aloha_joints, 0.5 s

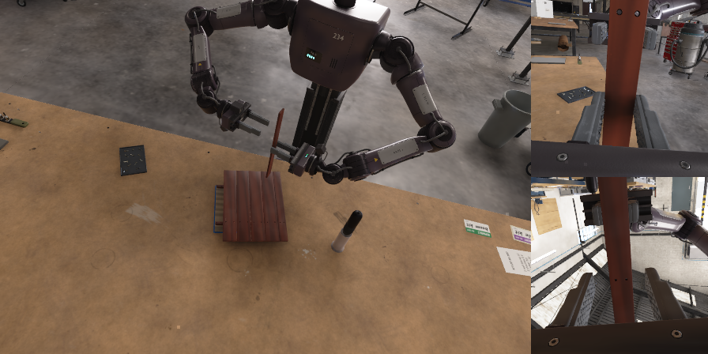R joints 51 64 -73 106 -11 48 58, 457 -55 310, 0 100 0, -100 0 0, 49. L joints 43 54 -70 100 -16 44 48, 457 11 254, 1 -100 0, -100 -1 0, 28. Torso joints 763. Base. Camera 1203 264 1038, -60 -22 -77, -48 87 12
[0.752, 0.935, -1.216, 1.746, -0.287, 0.767, 0.839, 0.25, 0.883, 1.111, -1.270, 1.854, -0.198, 0.833, 1.005, 0.44, 0.763, 0.000, 0.000, 0.000]

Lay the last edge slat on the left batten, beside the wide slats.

[0.751, 0.938, -1.215, 1.753, -0.285, 0.763, 0.839, 0.19, 0.882, 1.116, -1.270, 1.860, -0.196, 0.833, 1.004, 0.44, 0.763, 0.008, -0.026, 0.101]
